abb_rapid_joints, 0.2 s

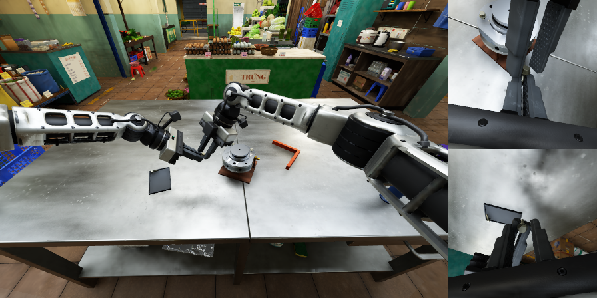R joints 82 8 -83 60 -76 72 93, 523 65 145, -9 48 -87, -73 -63 -27, 23. L joints 97 41 -120 87 -29 34 105, 519 85 127, 14 -75 -64, -98 -18 -1, 5. Torso joints 369. Base. Head 0 40. Camera 125 0 492, 77 0 -64, 0 -100 0
T_ROB_R: MoveAbsJ [82.4,8.4,-83.5,59.8,-76.2,72.3,93.1], vmax, fine, tool0;
T_ROB_R: g_MoveTo 23.4;
T_ROB_L: MoveAbsJ [96.6,41.4,-119.7,87.3,-28.7,33.8,104.8], vmax, fine, tool0;
T_ROB_L: g_MoveTo 4.8;
Set_torso [369.1];
Set_base [0.0,0.0,0.0];
Set_head [0.1,40.0];

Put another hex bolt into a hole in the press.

T_ROB_R: MoveAbsJ [82.5,8.4,-83.5,59.9,-76.3,72.3,93.1], vmax, fine, tool0;
T_ROB_R: g_MoveTo 19.5;
T_ROB_L: g_MoveTo 0.0;
Set_base [0.0,0.1,0.0];
